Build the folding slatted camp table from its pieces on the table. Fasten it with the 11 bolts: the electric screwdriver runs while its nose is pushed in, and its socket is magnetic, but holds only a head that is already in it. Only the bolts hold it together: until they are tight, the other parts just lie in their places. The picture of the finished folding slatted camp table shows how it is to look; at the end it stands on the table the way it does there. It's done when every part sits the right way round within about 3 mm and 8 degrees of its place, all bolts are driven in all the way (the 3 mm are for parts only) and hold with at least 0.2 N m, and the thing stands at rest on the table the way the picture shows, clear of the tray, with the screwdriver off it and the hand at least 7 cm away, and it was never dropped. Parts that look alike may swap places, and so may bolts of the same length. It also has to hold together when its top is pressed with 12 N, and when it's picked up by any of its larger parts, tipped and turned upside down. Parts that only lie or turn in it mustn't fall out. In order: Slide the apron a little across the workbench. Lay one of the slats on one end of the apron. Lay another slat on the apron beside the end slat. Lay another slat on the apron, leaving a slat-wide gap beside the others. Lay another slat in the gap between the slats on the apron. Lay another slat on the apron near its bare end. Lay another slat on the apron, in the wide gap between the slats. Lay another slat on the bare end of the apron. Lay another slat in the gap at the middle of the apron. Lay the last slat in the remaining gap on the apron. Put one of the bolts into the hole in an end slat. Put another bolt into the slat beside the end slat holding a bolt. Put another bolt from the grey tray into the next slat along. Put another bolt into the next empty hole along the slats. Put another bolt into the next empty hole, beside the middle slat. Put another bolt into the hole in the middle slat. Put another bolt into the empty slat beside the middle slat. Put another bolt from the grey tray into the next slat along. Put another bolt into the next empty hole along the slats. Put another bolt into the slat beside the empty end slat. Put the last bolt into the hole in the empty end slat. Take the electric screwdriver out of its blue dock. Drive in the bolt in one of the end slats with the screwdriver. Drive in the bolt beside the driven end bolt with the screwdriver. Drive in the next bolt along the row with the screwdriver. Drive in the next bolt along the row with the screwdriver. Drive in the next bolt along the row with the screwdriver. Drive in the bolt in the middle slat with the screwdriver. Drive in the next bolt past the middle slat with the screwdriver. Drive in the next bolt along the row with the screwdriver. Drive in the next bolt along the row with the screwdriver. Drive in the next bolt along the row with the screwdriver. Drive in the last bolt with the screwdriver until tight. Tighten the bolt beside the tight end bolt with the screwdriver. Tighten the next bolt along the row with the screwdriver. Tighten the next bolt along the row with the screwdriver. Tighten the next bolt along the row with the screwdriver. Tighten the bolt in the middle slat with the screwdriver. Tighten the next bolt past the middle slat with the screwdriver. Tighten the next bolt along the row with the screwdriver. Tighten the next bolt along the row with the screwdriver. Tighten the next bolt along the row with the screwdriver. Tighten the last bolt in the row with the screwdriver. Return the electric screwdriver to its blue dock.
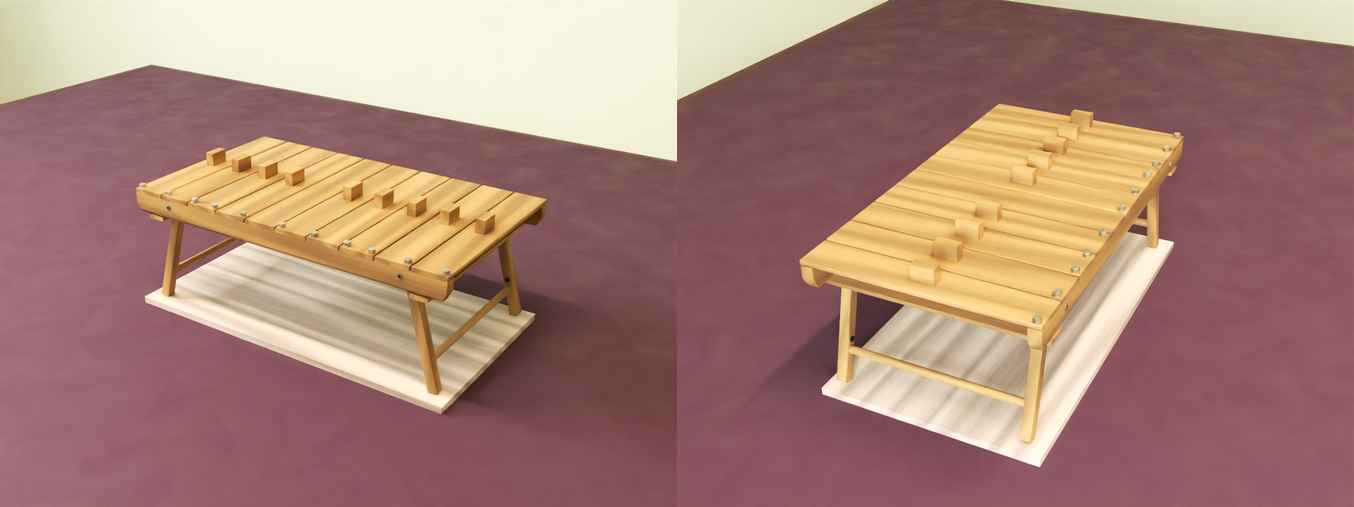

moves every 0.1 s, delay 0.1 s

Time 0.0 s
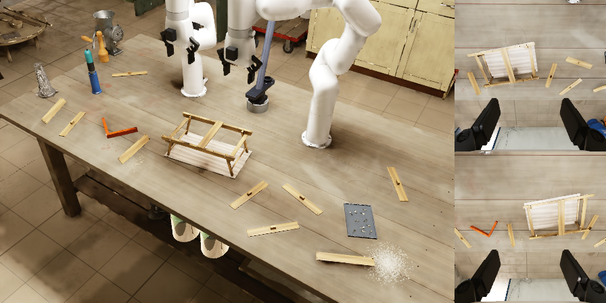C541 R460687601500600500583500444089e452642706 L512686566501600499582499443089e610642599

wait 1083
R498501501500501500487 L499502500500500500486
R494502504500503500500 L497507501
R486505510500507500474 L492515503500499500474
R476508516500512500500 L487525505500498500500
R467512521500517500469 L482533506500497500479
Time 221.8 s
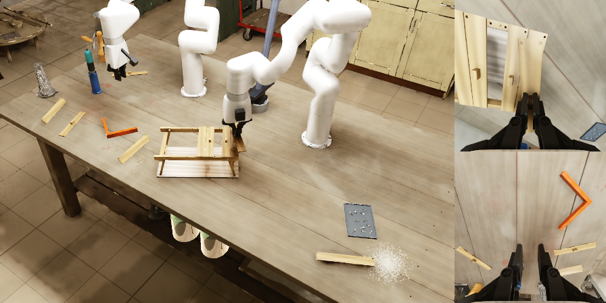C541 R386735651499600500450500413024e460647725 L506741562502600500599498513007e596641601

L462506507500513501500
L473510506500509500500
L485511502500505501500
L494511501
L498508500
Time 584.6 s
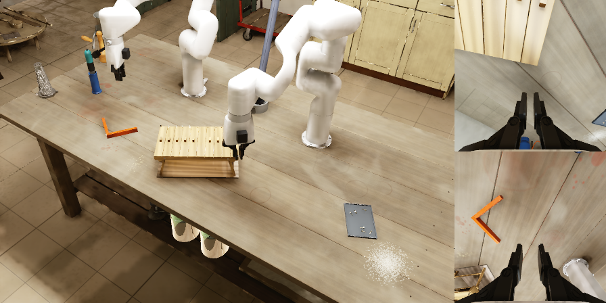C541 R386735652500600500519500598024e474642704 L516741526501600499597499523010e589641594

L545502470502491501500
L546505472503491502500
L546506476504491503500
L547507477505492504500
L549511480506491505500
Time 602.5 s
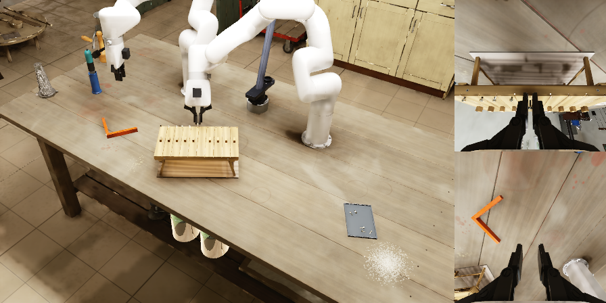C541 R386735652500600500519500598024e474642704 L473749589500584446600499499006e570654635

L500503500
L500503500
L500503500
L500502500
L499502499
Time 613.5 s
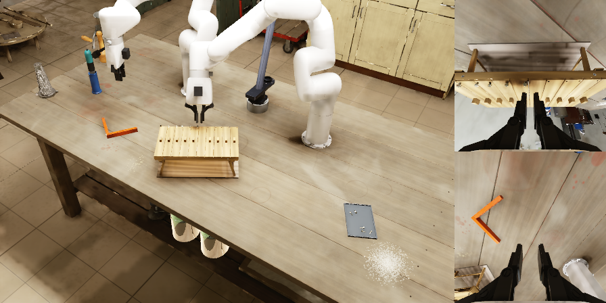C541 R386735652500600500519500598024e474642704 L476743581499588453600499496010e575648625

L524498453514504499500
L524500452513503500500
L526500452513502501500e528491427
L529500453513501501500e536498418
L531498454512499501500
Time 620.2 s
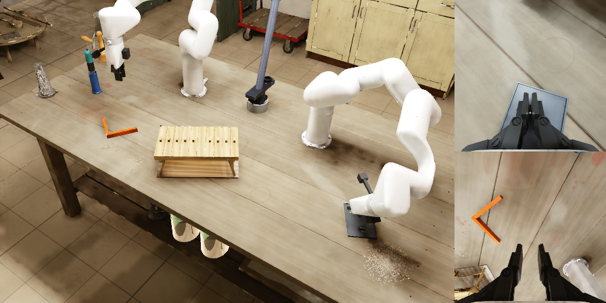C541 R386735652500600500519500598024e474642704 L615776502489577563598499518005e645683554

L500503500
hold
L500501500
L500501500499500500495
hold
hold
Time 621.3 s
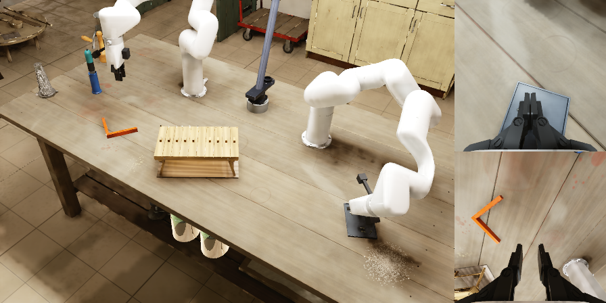C541 R386735652500600500519500598024e474642704 L614777501489577563598499518001e646684554

L503499501
L504499501
L503499501
L502500500
L501501500500500500514
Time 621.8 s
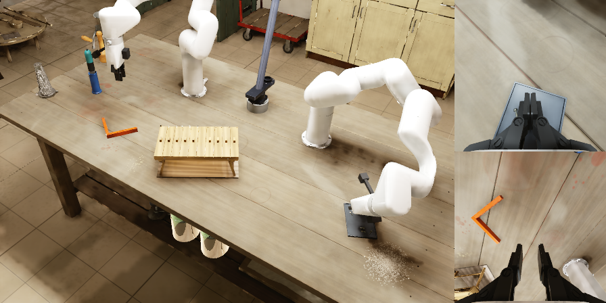C541 R386735652500600500519500598024e474642704 L616776502489577563598499518001e646683555

L500501500501500500504
L500500499
L501499497504500501500
L501499495506500501500
L501501494508500501500
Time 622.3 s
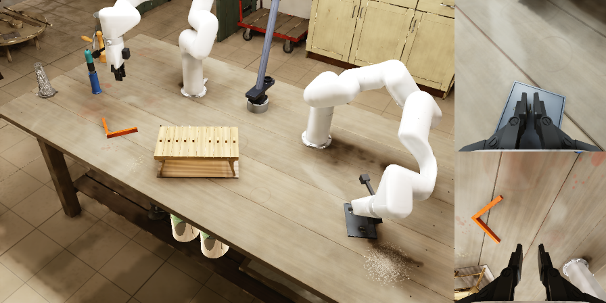C541 R386735652500600500519500598024e474642704 L617776501488574566598499519010e645686552

L500501495506500501500
L501502498504500501500
hold
hold
hold
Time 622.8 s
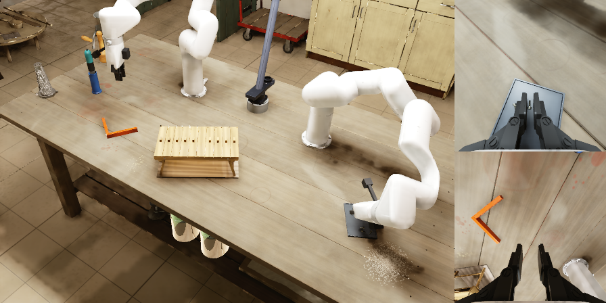C541 R386735652500600500519500598024e474642704 L617776500487570571598499518010e642690548

L500501500500500500495
L500501500500500500495
L500501500500500500495
hold
hold
hold
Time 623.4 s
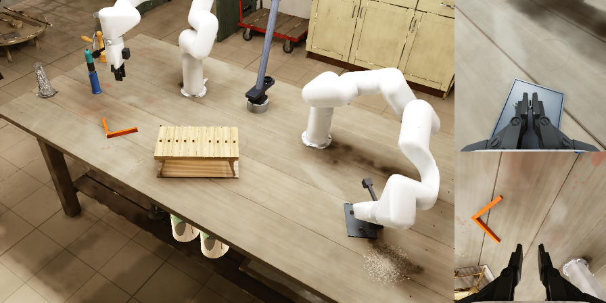C541 R386735652500600500519500598024e474642704 L617776499487569571598500518006e642690548

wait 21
L500498500
L499495500
L498489500499500500500
L493484500497500499500
L484480500495499498500
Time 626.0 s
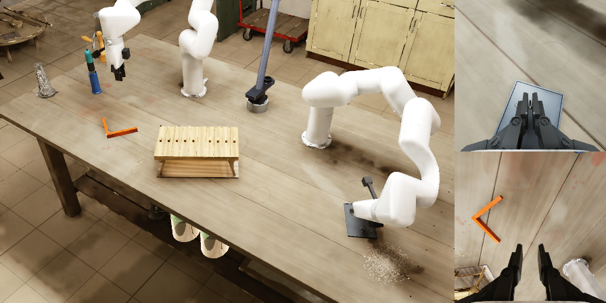C541 R386735652500600500519500598024e474642704 L616773499487571570598499519006e642687549

L472478500492499498500
L463477501490499498500
L456476501488498498500
L451478502487499499500e496475517
L452479503487500499500
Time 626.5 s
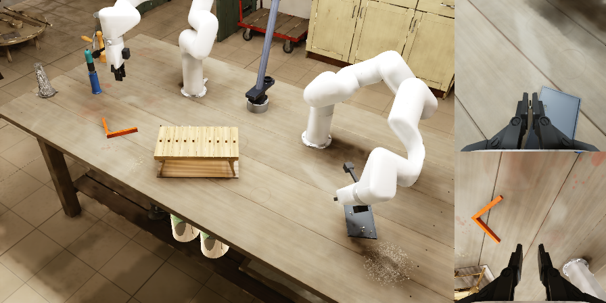C541 R386735652500600500519500598024e474642704 L596761500489582556598499521006e640674557

L451479505488500499500
L449480507488501500500
L451482510489502500500
L450482512489502500500
L449481513489502501500
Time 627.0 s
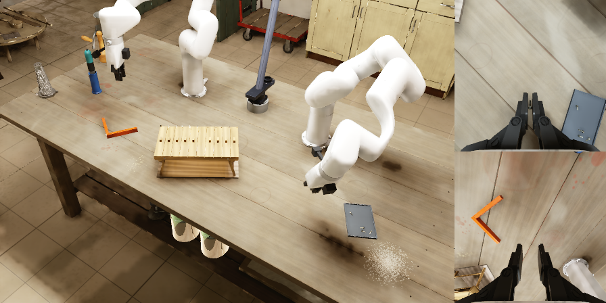C541 R386735652500600500519500598024e474642704 L571751504492592538598502518006e634663563

L451483515489503501500e490487510
L453483516490503500500
L452484519490504500500
L454487521490504501500
L455491525490505501500
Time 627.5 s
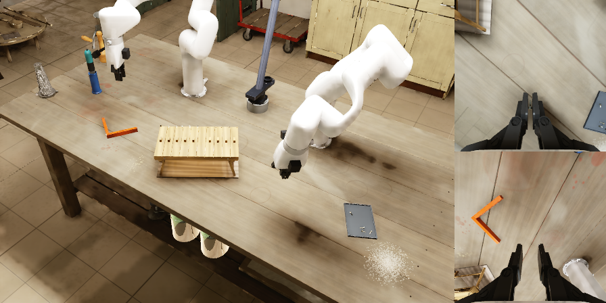C541 R386735652500600500519500598024e474642704 L546743512493598521599504511006e628656568

L455493527490505500500
L456495529490504500500
L457498532491504500500
L459500533491504500500e478488509
L459501536490505499500
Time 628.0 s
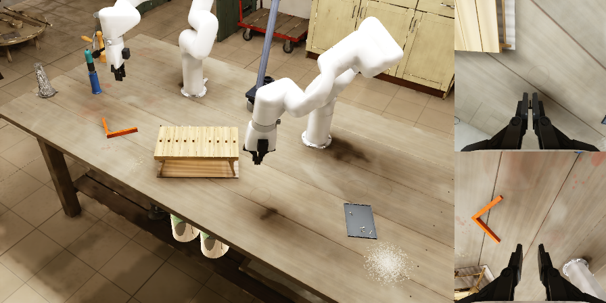C541 R386735652500600500519500598024e474642704 L524741527495600505600505502006e618650571

L461501538489504499500
L464501540489504499500
L465500540489503499500e474489518
L467501542489503499500
L468501543489502499500
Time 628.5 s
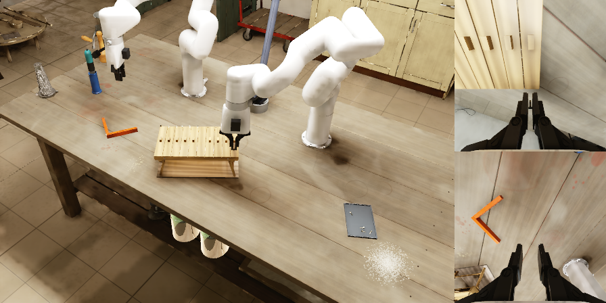C541 R386735652500600500519500598024e474642704 L505742547497599486600502495006e604644579

L471501545488502499500
L472500546487501499500
L474500547487500499500
L475501548486499499500
L478502547486498499500
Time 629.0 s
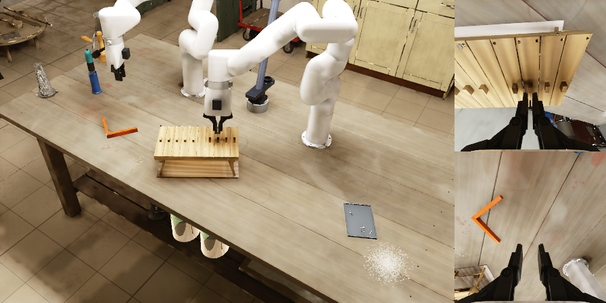C541 R386735652500600500519500598024e474642704 L491742571500593464600498495006e589641594

L480503545486498500500
L484506537487497500500
L489511528490498500500e479508533
L493514518494498500500
L496513507
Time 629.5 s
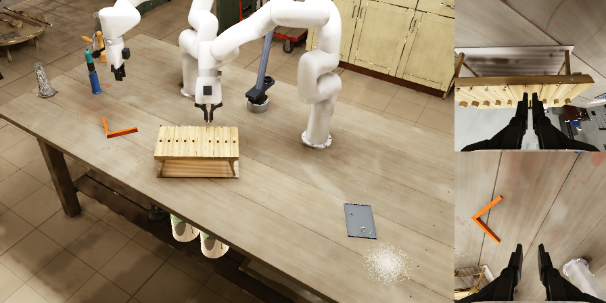C541 R386735652500600500519500598024e474642704 L484747588502584446600497499006e577644613

L498509502499500501500
L500506501
L501503500
hold
hold
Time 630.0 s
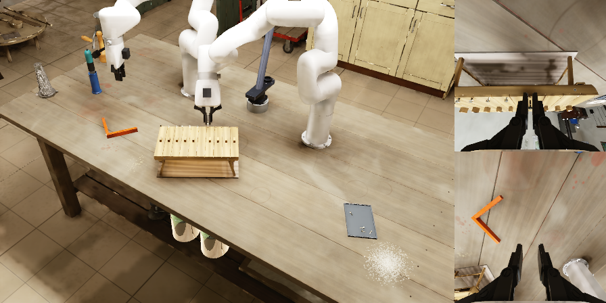C541 R386735652500600500519500598024e474642704 L483749589502584445600498499006e575645615

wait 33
L500501500
L500502500
L500503500
L500503500
L500503500
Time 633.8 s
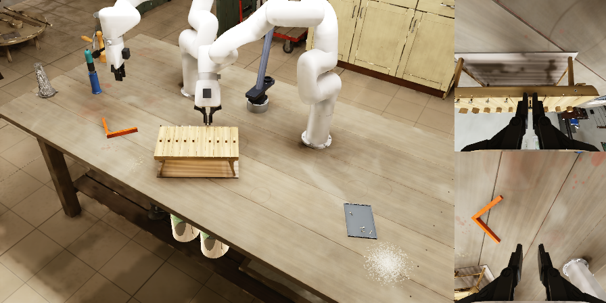C541 R386735652500600500519500598024e474642704 L483750589501584445600498499006e575645616

L500503500
hold
L500501499
L500501499
hold
L501500500
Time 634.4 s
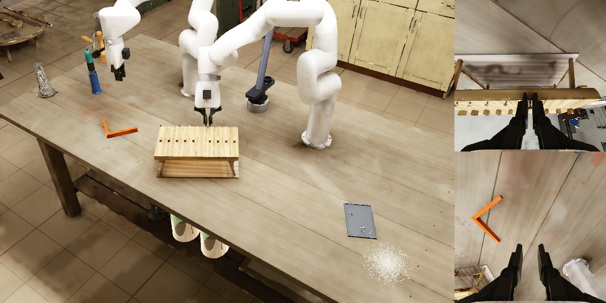C541 R386735652500600500519500598024e474642704 L483751589501584445600498499006e574646616

L501500500
hold
L500500501
hold
L499500501
L499500500
hold
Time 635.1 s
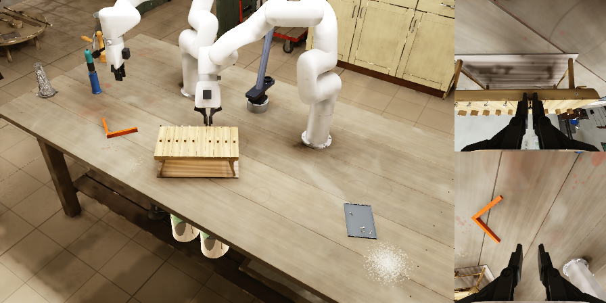C541 R386735652500600500519500598024e474642704 L483751589502584445600498499006e574646617

L499500499
L500500499
hold
L501501500
hold
L500502500
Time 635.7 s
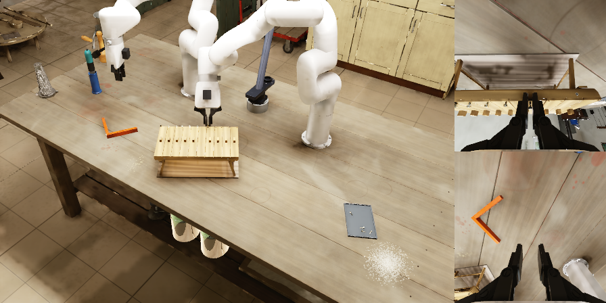C541 R386735652500600500519500598024e474642704 L483752589502584445600498499006e574646617

hold
hold
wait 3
L500500500500500500504
hold
hold
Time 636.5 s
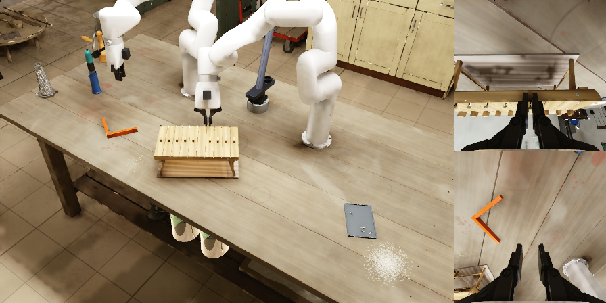C541 R386735652500600500519500598024e474642704 L483752589501584445600498499011e574646617

hold
hold
hold
hold
hold
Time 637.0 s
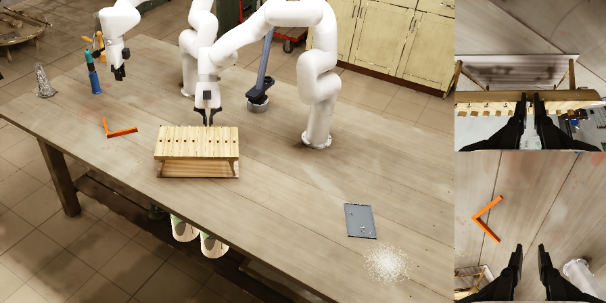C541 R386735652500600500519500598024e474642704 L483752589501584445600498499010e574646617

hold
hold
hold
hold
hold
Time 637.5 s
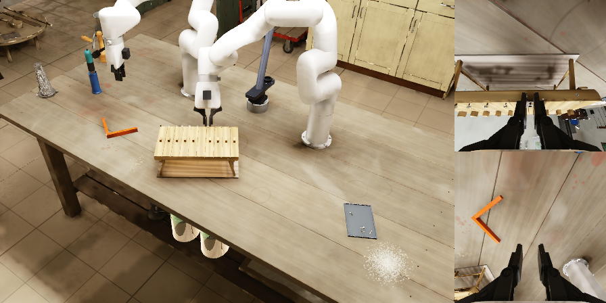C541 R386735652500600500519500598024e474642704 L483752589501584445600498499010e574646617

hold
hold
hold
hold
hold
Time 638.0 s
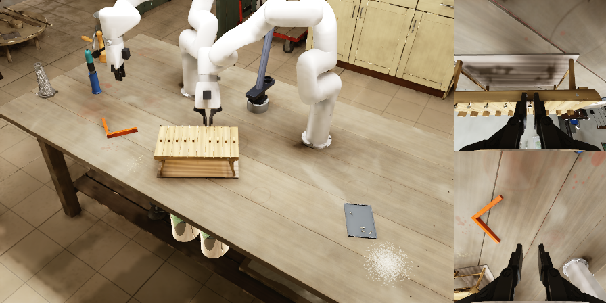C541 R386735652500600500519500598024e474642704 L483752589501584445600498499010e574646617

hold
hold
hold
hold
hold
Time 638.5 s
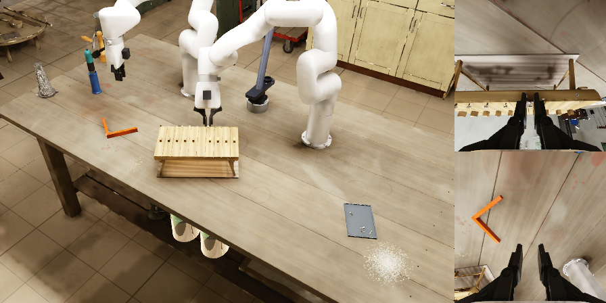C541 R386735652500600500519500598024e474642704 L483752589501584445600498499010e574646617

hold
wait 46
L500499500
L500496500
L500491499501499500500
L501485499
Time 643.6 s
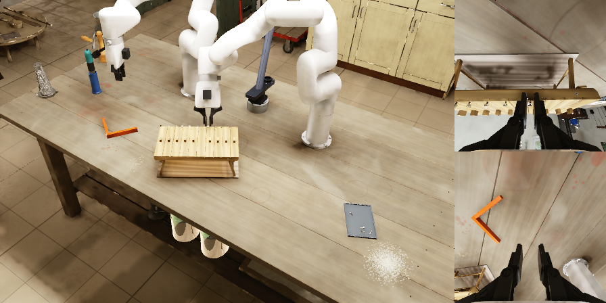C541 R386735652500600500519500598024e474642704 L483750588502584446600498500010e575645616

L506483496502496502500
L514484492504492504500
L524488483506485507500
L533494477508480510500
L539500473510476512500e540498442
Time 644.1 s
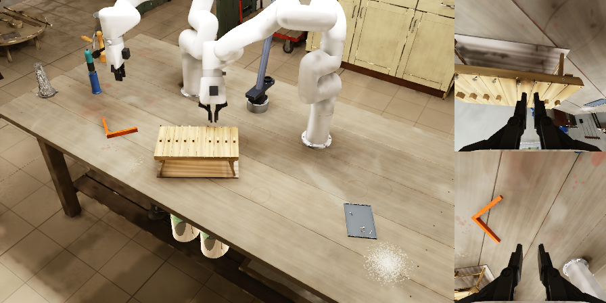C541 R386735652500600500519500598024e474642704 L492743582502589454598507519010e586641599

L542503470511473512500
L543501469512470512500
L542502470512470510500e552514461
L542503469511468509500
L541503470511467508500
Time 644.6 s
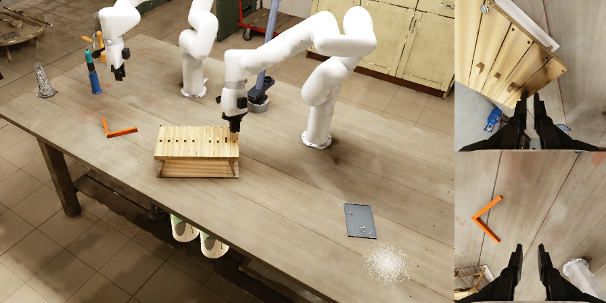C541 R386735652500600500519500598024e474642704 L514745567502596474572517567010e612647576

L539503469511467507500e546517493
L537505466511465506500
L534506466510466504500
L534506465509465503500
L535506464507464503500e519505515
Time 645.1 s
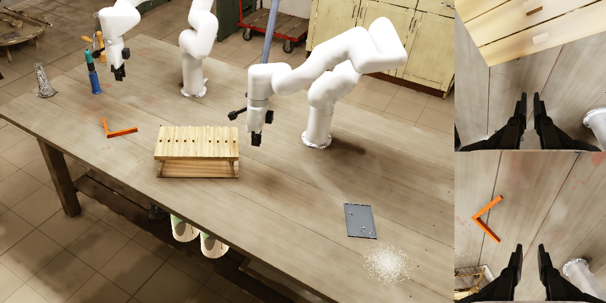C541 R386735652500600500519500598024e474642704 L532747551502600493519506598010e632655575

L536507463505463502500
L538509465502464501500
L539509468498465500500
L542510469494464499500e505496529
L543509471491464498500
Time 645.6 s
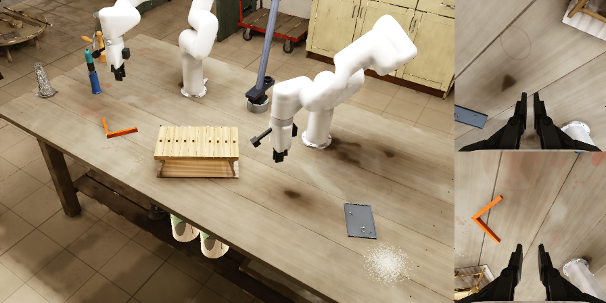C541 R386735652500600500519500598024e474642704 L552751533502600495455505589010e638655587

L543509475489466499500
L544510476487466499500
L545512477485466500500e493493530
L544512476484467501500
L543511476483468502500
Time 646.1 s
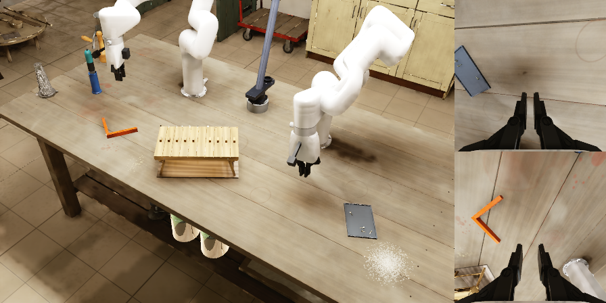C541 R386735652500600500519500598024e474642704 L575757520511597477413520545010e636652601

L542512475482469503500
L541513474481470504500e470484503
L542514470481470506500
L541515470481472507500
L542516470480473507500e466489470
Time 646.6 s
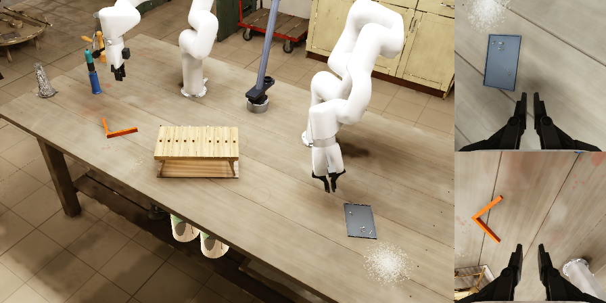C541 R386735652500600500519500598024e474642704 L597763506522587456403517486010e621645600

L536515474482478507500e484498468
L532514476484482506500e510506472
L524514482488487505500
L513514489493492503500
L505511494496496501500
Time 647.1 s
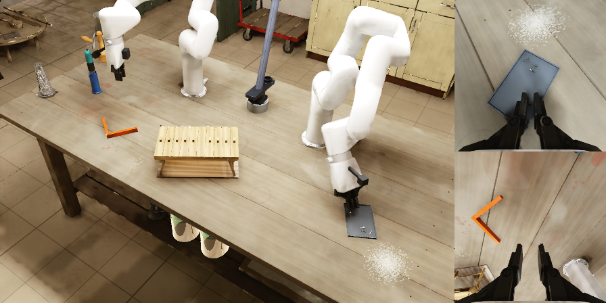C541 R386735652500600500519500598025e474642704 L612771496528577443410501456010e626648588

L500507498
L499505500
hold
hold
hold
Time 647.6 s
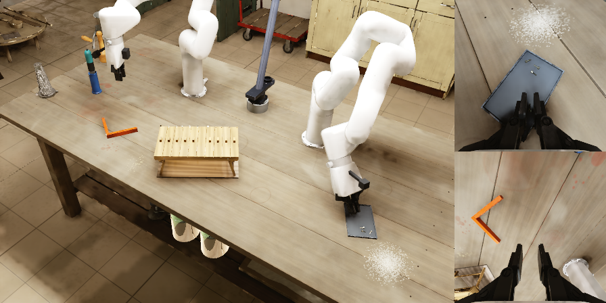C541 R386735652500600500519500598025e474642704 L611773495529576442411500455010e630650586

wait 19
L500500500500500500503
hold
L500501500
L500504500500500500495
L500506500
L501506500
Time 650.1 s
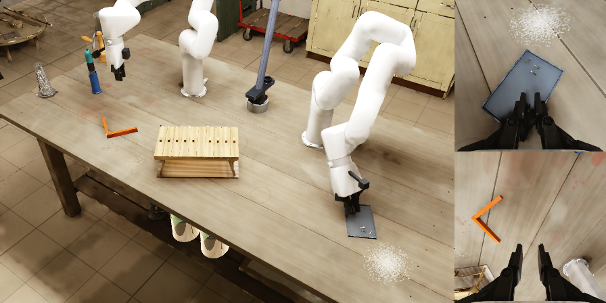C541 R386735652500600500519500598025e474642704 L611774495529577442411500455013e632651585

L501504500
L501504500
L500504500
L500503500
hold
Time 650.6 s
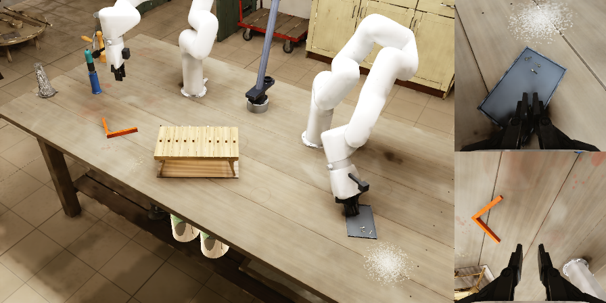C541 R386735652500600500519500598025e474642704 L612776495529576442411500455008e634653583

L500501500
L500501500500500500493
hold
hold
hold
L500499501
